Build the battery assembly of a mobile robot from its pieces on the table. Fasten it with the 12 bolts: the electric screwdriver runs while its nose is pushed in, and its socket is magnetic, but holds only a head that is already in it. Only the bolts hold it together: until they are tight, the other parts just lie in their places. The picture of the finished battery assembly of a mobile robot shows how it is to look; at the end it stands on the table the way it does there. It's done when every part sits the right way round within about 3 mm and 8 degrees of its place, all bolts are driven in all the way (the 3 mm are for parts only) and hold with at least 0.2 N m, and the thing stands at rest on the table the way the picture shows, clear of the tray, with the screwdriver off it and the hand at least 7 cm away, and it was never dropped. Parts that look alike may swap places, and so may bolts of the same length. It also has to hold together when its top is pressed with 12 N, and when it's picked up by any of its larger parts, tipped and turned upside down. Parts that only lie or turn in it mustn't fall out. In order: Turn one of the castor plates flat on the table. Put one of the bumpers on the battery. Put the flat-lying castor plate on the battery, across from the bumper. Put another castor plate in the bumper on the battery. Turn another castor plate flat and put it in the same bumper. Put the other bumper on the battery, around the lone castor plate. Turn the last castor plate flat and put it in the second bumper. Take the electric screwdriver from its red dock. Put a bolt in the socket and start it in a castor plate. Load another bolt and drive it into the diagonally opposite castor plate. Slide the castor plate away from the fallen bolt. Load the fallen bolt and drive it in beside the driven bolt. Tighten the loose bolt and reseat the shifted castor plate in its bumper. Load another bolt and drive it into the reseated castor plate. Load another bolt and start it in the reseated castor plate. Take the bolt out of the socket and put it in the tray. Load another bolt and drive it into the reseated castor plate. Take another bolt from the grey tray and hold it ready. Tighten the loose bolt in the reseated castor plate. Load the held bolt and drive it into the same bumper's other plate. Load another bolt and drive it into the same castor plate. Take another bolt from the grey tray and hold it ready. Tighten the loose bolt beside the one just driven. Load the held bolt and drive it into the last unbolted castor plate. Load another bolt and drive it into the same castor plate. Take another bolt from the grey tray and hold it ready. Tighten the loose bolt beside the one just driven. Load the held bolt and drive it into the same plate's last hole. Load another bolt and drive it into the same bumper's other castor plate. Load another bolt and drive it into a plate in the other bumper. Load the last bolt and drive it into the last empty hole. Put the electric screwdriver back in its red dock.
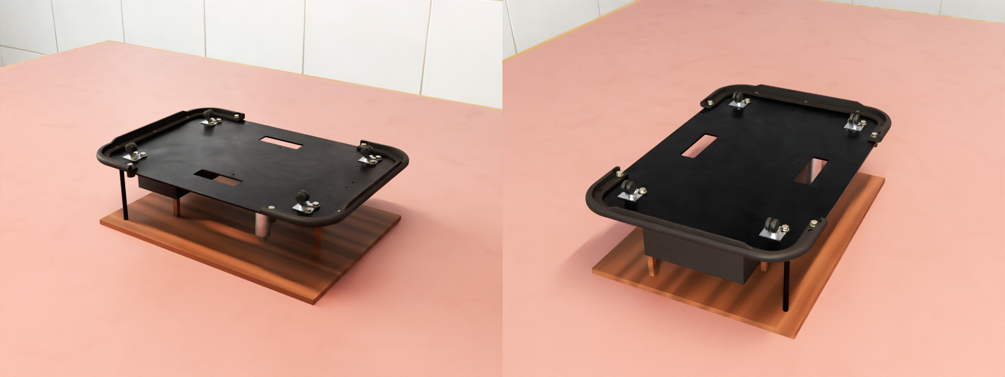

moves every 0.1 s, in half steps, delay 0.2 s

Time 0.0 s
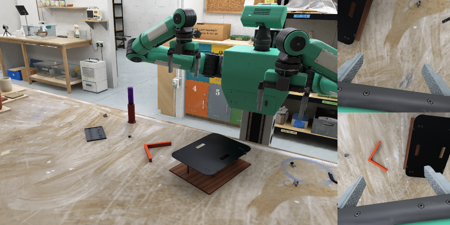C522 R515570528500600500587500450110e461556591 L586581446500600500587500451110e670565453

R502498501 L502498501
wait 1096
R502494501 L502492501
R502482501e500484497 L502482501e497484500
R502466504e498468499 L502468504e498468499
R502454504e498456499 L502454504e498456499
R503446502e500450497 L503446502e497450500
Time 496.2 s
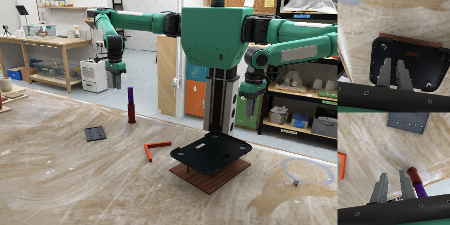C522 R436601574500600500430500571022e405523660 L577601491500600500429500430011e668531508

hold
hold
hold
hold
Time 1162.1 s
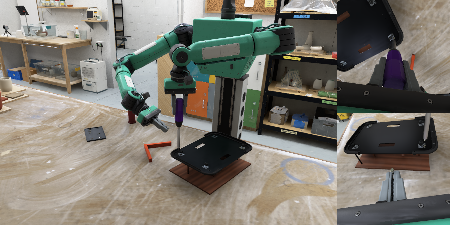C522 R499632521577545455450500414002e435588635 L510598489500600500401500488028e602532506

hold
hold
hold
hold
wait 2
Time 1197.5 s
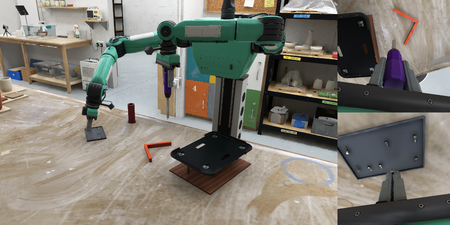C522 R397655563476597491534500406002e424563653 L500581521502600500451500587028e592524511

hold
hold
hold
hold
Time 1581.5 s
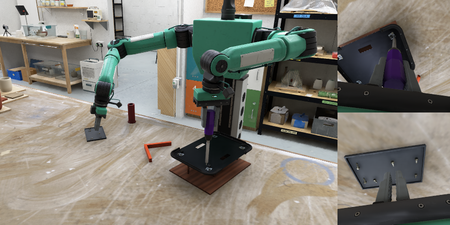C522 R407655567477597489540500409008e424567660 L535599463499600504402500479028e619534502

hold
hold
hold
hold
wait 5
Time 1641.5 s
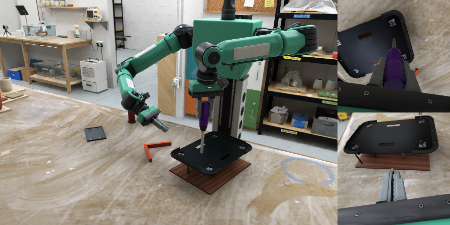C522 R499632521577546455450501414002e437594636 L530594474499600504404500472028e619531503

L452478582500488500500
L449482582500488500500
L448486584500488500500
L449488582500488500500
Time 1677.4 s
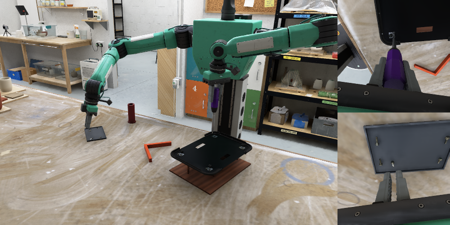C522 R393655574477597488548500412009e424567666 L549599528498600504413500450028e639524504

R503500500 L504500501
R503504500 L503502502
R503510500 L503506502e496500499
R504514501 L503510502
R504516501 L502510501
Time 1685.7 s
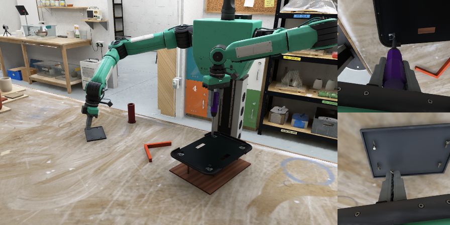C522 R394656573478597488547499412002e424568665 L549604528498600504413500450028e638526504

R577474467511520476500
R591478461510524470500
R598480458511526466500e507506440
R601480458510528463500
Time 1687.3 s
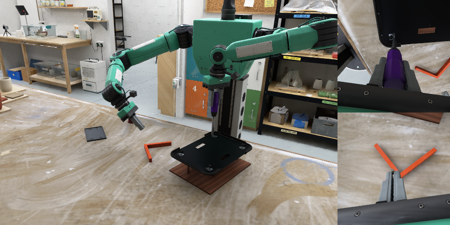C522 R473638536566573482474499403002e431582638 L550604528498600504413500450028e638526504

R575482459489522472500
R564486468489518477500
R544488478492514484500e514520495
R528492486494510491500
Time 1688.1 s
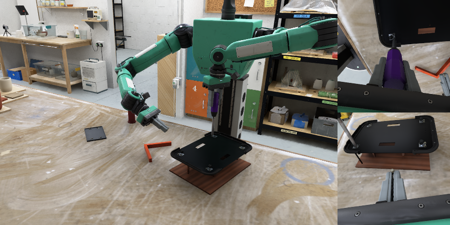C522 R499632521577546456450500413002e438594636 L550604528498600504413500450028e638526504

hold
hold
hold
R502498501
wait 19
L502498501
L502500501
L502502501
L502502501
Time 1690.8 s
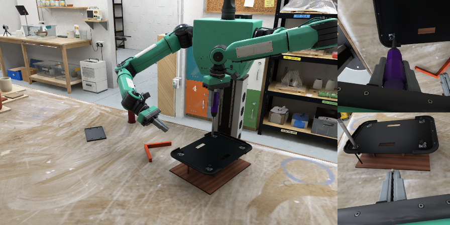C522 R499632521577546456450500413002e438594636 L550604528498600504413500450028e638526504

L502506501
L500510500
L503508500
L504506501
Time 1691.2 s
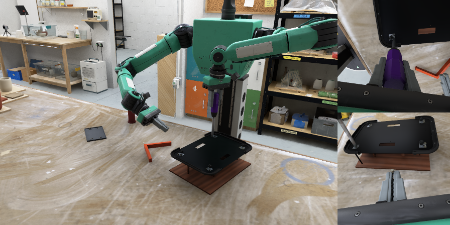C522 R499632521577546456450500413002e438594636 L550605528498600504413500450028e638526504

hold
L502504504
L500504503
L499504502
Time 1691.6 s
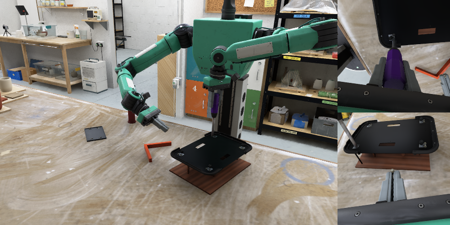C522 R499632521577546456450500413002e438594636 L550605528497600504413500450028e638527504

L500504500
L503506500
L504506501
L505504504
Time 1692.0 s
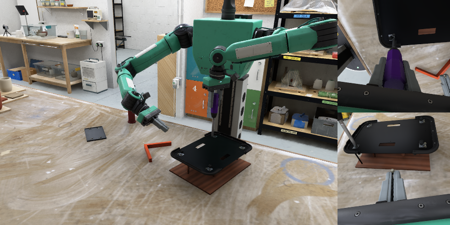C522 R499632521577546456450500413002e438594636 L550606528498600504413500450028e638527504

hold
L502504501500500500500
L502506501
L502506501
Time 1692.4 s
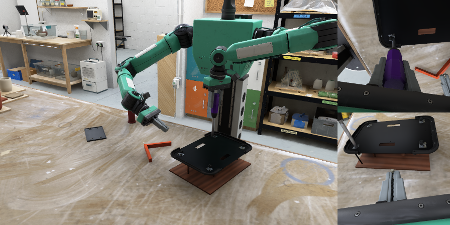C522 R499632521577546456450500413002e438594636 L550606528497600504413500450028e639527504

hold
hold
hold
hold
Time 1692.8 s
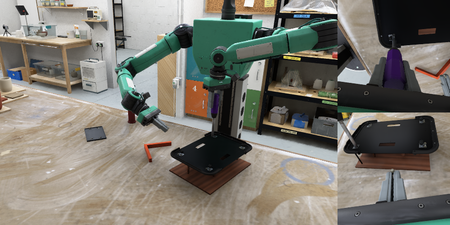C522 R499632521577546456450500413002e438594636 L550606528498600504413500450028e638527503

hold
hold
L502502501
L502498501
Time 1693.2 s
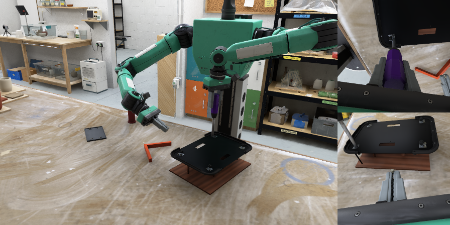C522 R499632521577546456450500413002e438594636 L550606528498600504413500450028e638527503

L500496503
hold
hold
hold
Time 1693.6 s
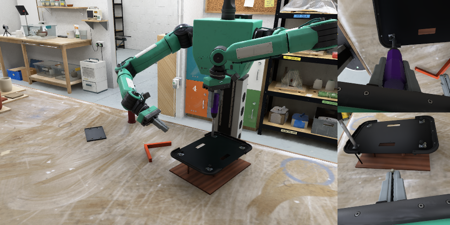C522 R499632521577546456450500413002e438594636 L550605528498600504413500450028e638527504

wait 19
L502498501
L502496501
L502492501
L502490504
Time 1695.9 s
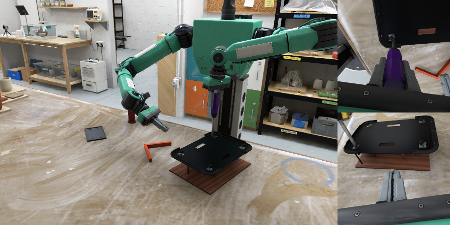C522 R499632521577546456450500413002e438594636 L550605528498600504413500450028e638527504

L502486504
L502486501
L500488500
L500488500
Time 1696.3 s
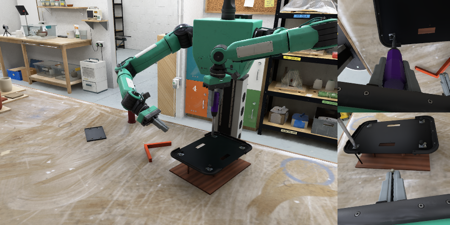C522 R499632521577546456450500413002e438594636 L550604528497600504413500450028e639526504

L502486501
L500484503
L500486503
L500486503
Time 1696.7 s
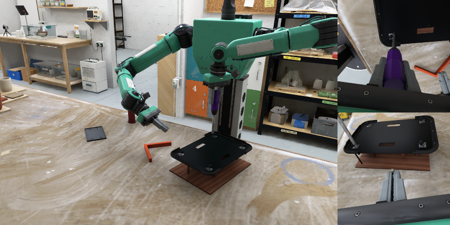C522 R499632521577546456450500413002e438594636 L550602527498600504413500450028e639525504

L502486501
L502486501
L500488503
L500488503
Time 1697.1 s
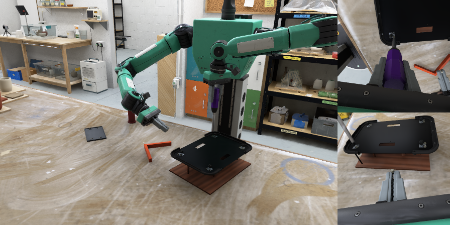C522 R499632521577546456450500413002e438594636 L550599528497600504413500450028e639524504

L502488501
L502486501
L502488501
L500492503
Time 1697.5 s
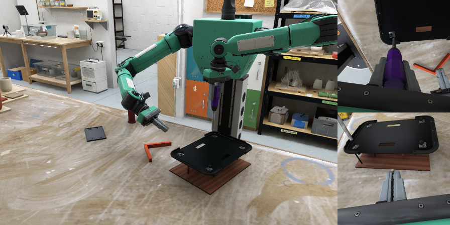C522 R499632521577546456450500413002e438594636 L550597528498600504413500450028e640523504

hold
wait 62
L500496500
L494494501500502500500
L484492501500508500500e480494500
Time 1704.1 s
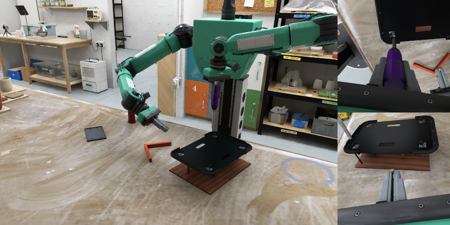C522 R499632521577546456450500413002e438594636 L549596528498600504413500450028e640523505

L471490499500514500500
L457488498500518500500
L441484499499526502500
L428482496499532502500
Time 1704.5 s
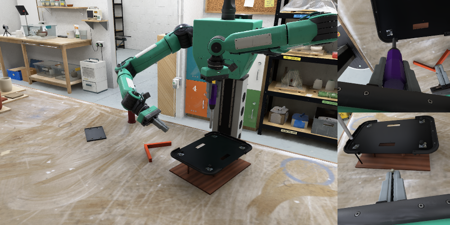C522 R499632521577546456450500413002e438594636 L546595527498600504411500455028e636522505

L419480495500536500500
L412478495500538500500
L409478495499540502500
L410478493499540502500
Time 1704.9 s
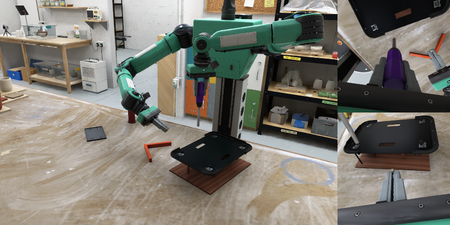C522 R499632521577546456450500413002e438594636 L530592526499600505403500477028e621522505

L419480492499536502500
L428482494499532502500
L444488496499526502500
L458490496499518502500
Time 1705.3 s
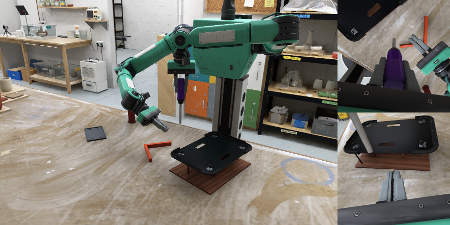C522 R499632521577546456450500413002e438594636 L511588524501600505400500506028e603523508

L475490497499512502500
L488492496499508502500
hold
L503496500500500500500
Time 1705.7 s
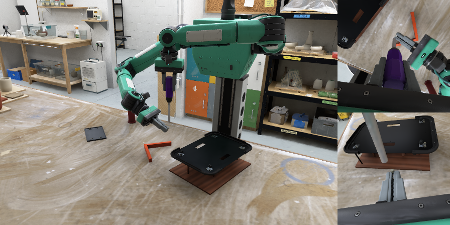C522 R499632521577546456450500413002e438594636 L500586523501600505402500521028e593524511

hold
L502496501
hold
hold
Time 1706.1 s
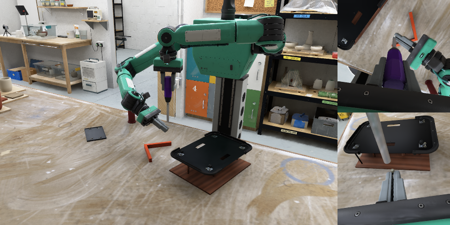C522 R499632521577546456450500413002e438594636 L500586523501600504403500523028e592525511

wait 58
L504498501
L504500501
L503506500
L501514498
L500518500
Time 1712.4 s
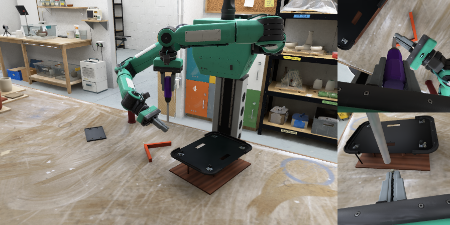C522 R499632521577546456450500413002e438594636 L500586523501600504403500523028e592525511

L503516500
L504512501
L504504501
R502496501 L503500500
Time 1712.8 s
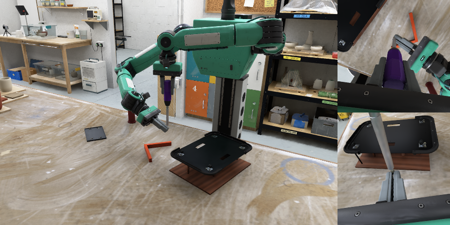C522 R499632521577546456450500413002e438594636 L499590522501600504403500523028e592527511

L502500497
L504500498
L506498502500498500500
L506498505500496500500
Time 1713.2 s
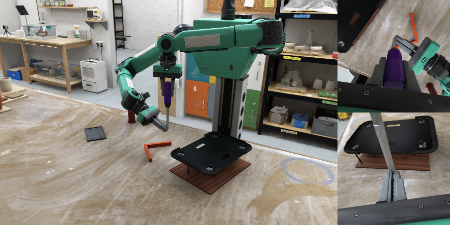C522 R499632521577546456450500413002e437594636 L500592522501600504403500523028e592528511

L502498504500494500500
L499498502500492500500
L501498498501492498500
hold
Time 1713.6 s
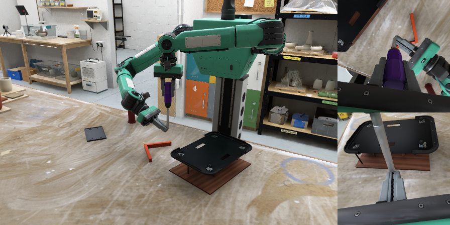C522 R499632521577546456450500413002e437594636 L500592522500600504402500520028e592528511

L507496500500504500500
L508496503500514500500
L503496502500520500500
L499496502500514497500
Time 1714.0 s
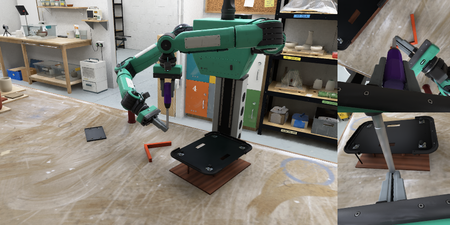C522 R499632521577546456450500413002e437594636 L500593522501600505402500518028e592528511

L501496498500500500500
L504498498500490500500
R504498501500500500500 L504498501
Le495494504
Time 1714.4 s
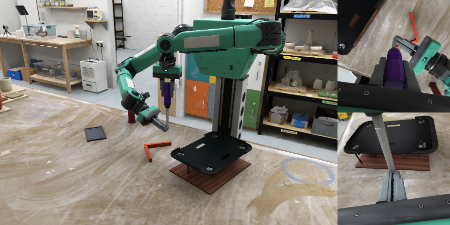C522 R499632521577546455450500413002e437594636 L499593522501600505403500526028e591528511

L503496502
L503496502
hold
hold
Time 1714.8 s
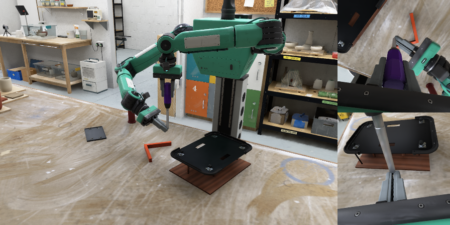C522 R499632521577546455450500413002e438594636 L499593522501600505403500523028e591527511

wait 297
R503498502500500500514
R503498502500500500509
hold
hold
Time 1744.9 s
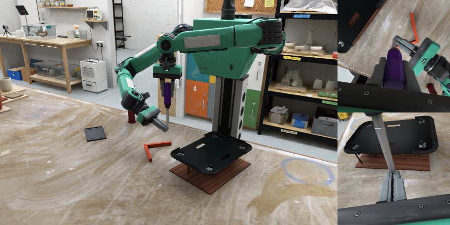C522 R499632521577546456450500413005e438594636 L499593522501600505403500523028e591527511

R502498501
R498496503 L506492502
R490494507500500503500 L512490501
R479494512501496506500 L522488501
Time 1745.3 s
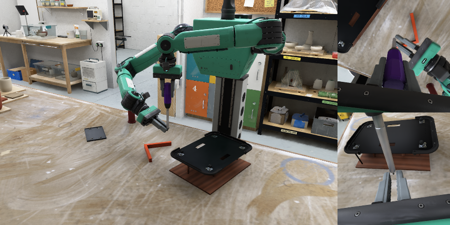C522 R499632521577545456450500413011e438594636 L499593522502600505403500523028e591527511

R464498518504492511497 L536490502
R447504525510488517500 L551494505
R431508533511482526500 L565498506
R416514540513478532500 L581502505
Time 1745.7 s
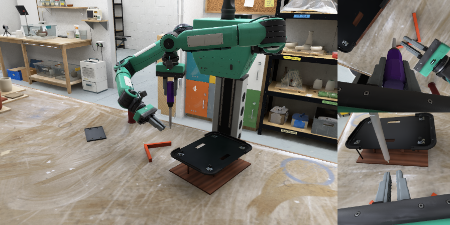C522 R494631524576549458452500412006e436591638 L504591522501600504403500523028e595526510

R407520541514474538500 L592504506500500500500
R400524541513472542500 L601508508
R397524538513470547500 L603510509
R394526536512470548500 L598510508
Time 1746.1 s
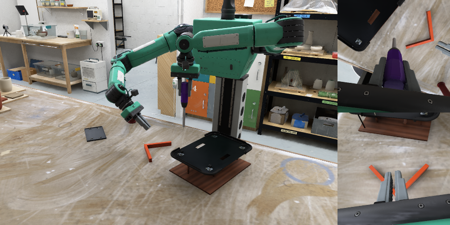C522 R475635531568569475467499406006e432583637 L520592523501600504403500523028e611525505

R394526536507470548500 L592510506
R389526540504470548500 L584514505e574504500
R384526539503470550500e491468498 L569514504
R382524535500470550500 L552512504
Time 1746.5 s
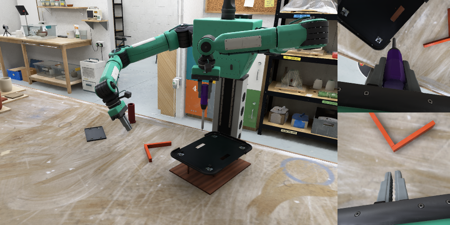C522 R452641539544590493489498401006e430575635 L541595525501600504403500523028e630526503

R383518530497470548500 L536510502
R389516530495470546500 L520508503
R395516527492472544500 L509502502
R409520522491476538500
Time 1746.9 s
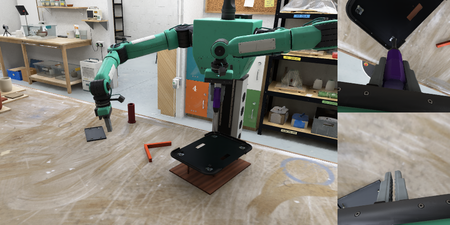C522 R427646547511599500512499401006e428569638 L552599525501600504403500523028e641527504

R430522518493480532500
R448522514494484525500
R464518508495490516500
R481514506497496508500
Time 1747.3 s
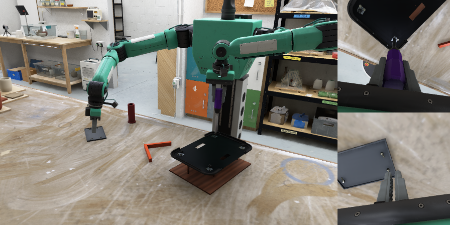C522 R407651551483598494530500405006e426568643 L553599525501600505403500523028e642527504

R495508504499498504500
hold
hold
hold
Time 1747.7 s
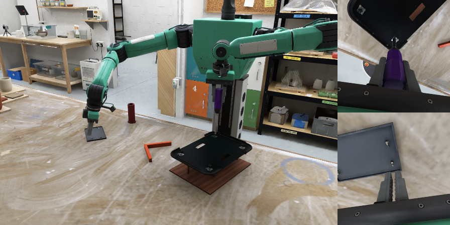C522 R401654553476597491534500406006e426569645 L553599525501600505403500523028e642527504

hold
hold
hold
hold
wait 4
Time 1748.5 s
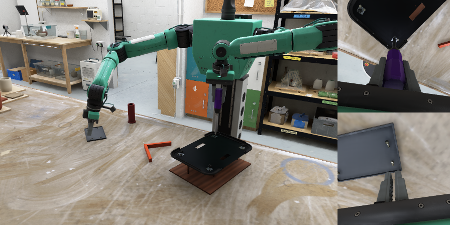C522 R401654553476597491534500406006e426569645 L553599525501600505403500523028e642527504

hold
hold
hold
hold
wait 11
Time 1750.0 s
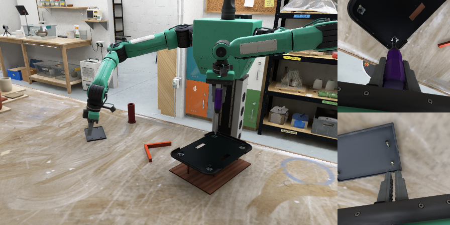C522 R401654553476597491534500406006e426569645 L553599525501600505403500523028e642527504

hold
hold
hold
hold
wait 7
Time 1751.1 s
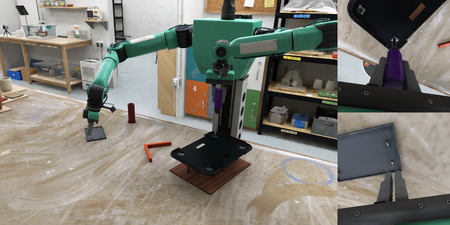C522 R401654553476597491534500406006e426569645 L553599525501600505403500523028e642527504

hold
hold
hold
hold
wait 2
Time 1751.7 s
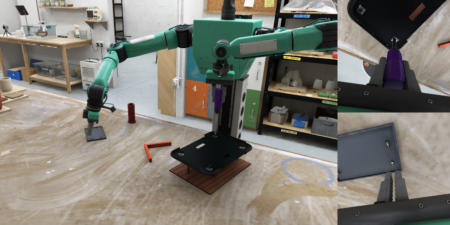C522 R401654553476597491534500406006e426569645 L553599525501600505403500523028e642527504

hold
hold
hold
hold
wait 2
